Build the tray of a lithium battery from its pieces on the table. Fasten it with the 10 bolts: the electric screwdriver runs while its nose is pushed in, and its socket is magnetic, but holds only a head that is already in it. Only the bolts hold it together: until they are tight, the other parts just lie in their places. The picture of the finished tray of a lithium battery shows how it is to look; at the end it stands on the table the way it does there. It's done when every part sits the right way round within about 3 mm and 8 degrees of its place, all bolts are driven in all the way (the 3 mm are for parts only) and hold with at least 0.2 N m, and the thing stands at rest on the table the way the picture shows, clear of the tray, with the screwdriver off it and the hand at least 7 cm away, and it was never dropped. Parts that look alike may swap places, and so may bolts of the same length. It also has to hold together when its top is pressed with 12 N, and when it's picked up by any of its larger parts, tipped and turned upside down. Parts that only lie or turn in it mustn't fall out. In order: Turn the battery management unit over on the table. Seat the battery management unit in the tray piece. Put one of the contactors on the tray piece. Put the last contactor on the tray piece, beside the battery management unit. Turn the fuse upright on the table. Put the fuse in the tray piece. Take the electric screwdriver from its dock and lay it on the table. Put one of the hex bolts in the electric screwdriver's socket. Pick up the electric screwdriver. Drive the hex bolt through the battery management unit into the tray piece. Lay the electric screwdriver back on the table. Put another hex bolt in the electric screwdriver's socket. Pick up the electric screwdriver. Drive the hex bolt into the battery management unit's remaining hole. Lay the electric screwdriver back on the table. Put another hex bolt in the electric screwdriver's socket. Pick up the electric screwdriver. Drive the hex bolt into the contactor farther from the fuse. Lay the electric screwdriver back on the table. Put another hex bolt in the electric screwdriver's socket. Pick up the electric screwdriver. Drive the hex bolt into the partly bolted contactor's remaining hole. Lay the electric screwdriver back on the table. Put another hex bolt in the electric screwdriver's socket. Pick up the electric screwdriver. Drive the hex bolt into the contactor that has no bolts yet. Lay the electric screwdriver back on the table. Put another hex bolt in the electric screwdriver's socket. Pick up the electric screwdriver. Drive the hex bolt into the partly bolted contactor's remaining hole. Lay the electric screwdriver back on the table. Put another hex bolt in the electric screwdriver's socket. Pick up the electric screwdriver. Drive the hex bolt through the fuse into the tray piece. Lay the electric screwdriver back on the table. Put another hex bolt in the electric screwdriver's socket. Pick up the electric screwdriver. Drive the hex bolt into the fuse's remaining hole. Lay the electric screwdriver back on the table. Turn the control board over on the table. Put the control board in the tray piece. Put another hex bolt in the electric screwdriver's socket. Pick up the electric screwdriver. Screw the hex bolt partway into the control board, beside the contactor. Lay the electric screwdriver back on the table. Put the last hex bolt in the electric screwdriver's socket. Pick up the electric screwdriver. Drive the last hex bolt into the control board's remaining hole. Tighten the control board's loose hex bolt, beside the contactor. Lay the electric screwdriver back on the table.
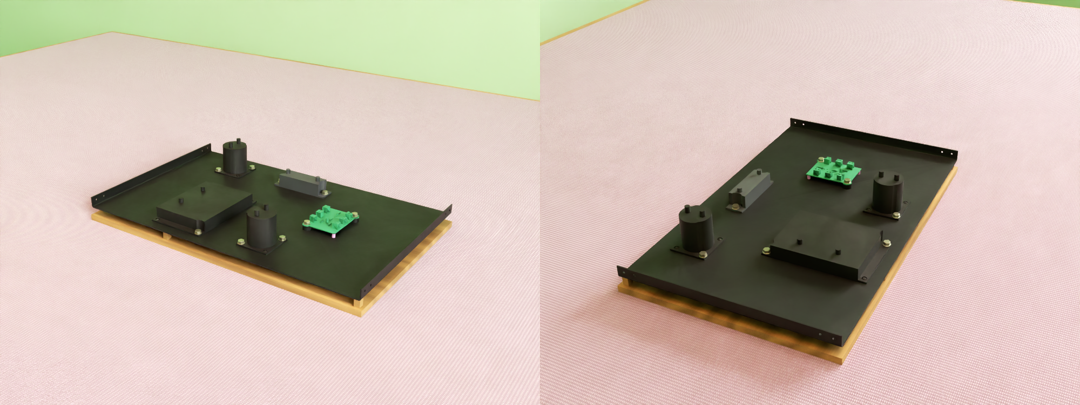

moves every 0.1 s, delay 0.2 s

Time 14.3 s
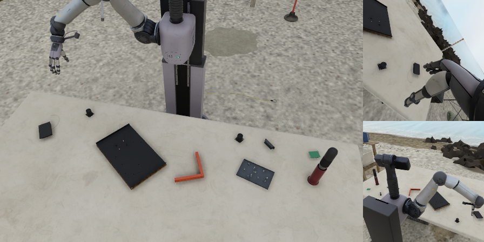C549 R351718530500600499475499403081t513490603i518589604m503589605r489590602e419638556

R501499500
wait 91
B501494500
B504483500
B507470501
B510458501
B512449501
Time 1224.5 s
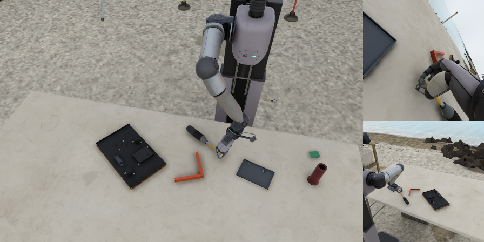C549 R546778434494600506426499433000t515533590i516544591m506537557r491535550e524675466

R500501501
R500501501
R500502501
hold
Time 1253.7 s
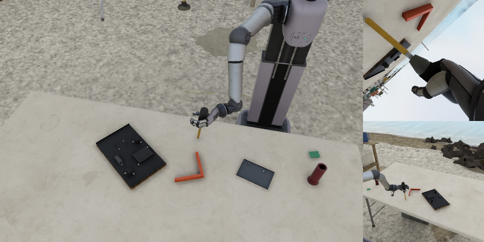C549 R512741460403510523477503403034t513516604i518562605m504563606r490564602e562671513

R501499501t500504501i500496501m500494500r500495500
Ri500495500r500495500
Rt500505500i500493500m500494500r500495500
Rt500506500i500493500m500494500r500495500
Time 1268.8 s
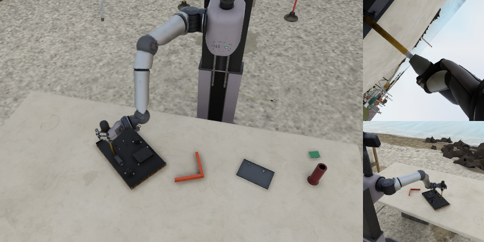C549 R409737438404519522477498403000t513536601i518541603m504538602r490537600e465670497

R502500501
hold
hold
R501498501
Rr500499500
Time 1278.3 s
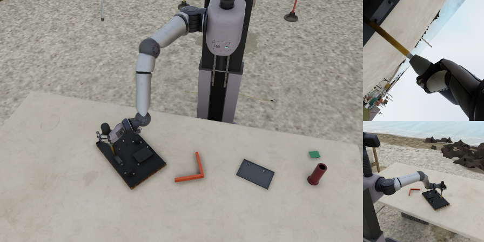C549 R410740436404520522477497403000t513536601i517541603m504538602r490537601e467673496

hold
hold
hold
hold
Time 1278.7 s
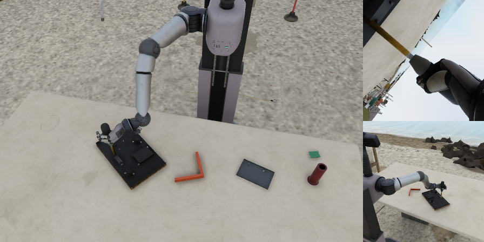C549 R410740436404520522477497403000t513536601i517541603m504538602r490537601e467673496

hold
R502503501
R502504501
hold
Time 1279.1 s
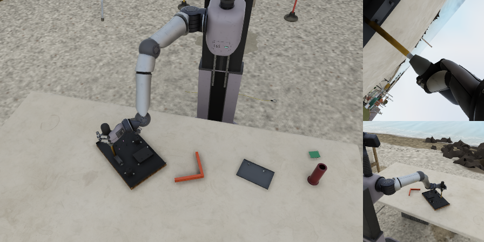C549 R410740436404520522477497403000t513536601i517541603m504538602r490537601e467674496

hold
hold
hold
hold
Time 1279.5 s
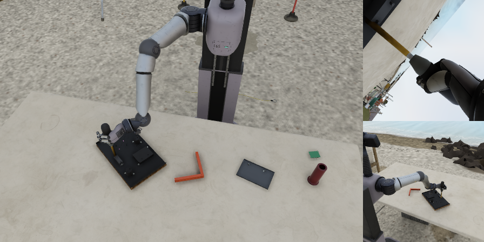C549 R410740436404520522477497403000t513536601i517541603m504538602r490537601e467674496

R501504500
hold
Rt507523489
R502503501
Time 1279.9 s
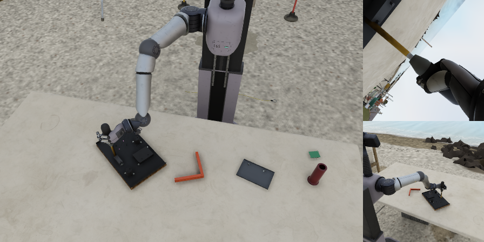C549 R410740436404520522477497403000t513536601i517541603m504538602r490537601e467674496

hold
R502503501t507523488
R501504501
hold
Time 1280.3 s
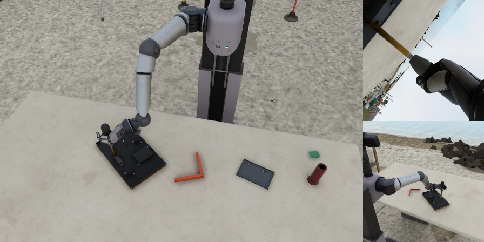C549 R410740436404520522477497403000t513536602i517541603m504538602r490537601e467674496

hold
hold
Rr500498499
R502503501
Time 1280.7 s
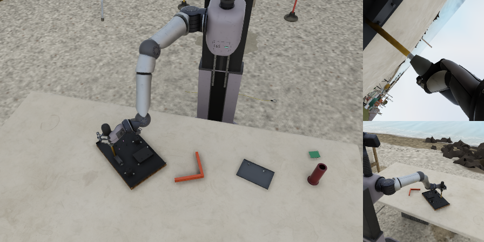C549 R410741436404520521478497403000t513536601i517540603m504538602r490537601e467674496

R502504500
Rt508523488r500501500
hold
R501503501
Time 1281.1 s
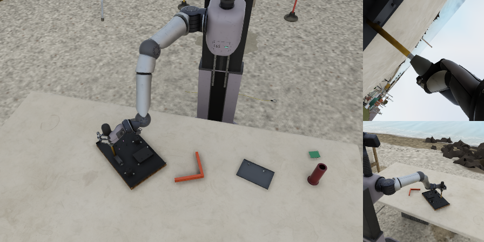C549 R410741436404520522477497403000t513536601i517540603m504538602r490537600e467675496

Rr501499499
hold
hold
Re540494473
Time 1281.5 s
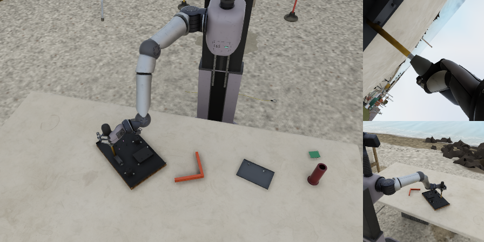C549 R410741436404520522477497403000t513536601i517540603m504538602r490538600e467674496

hold
hold
hold
R501501500
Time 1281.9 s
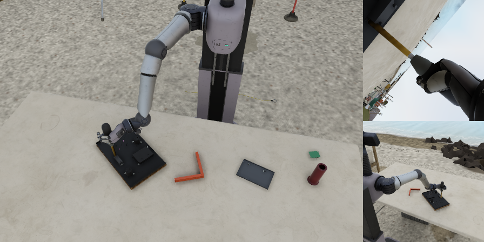C549 R410741436404520521478497403000t513536601i517540603m504538602r491537600e476672490

R501497501
R501493501
R501491502
R501488502r500501500
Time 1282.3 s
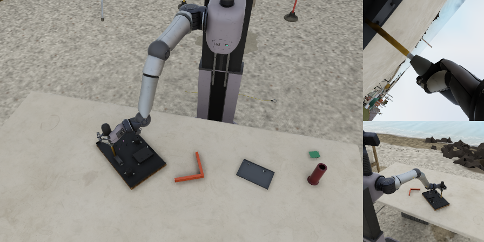C549 R410740436404520521478497403000t513536601i517540603m504538602r491537600e477671489

R502481500
R503474500
R503471501
R501467501
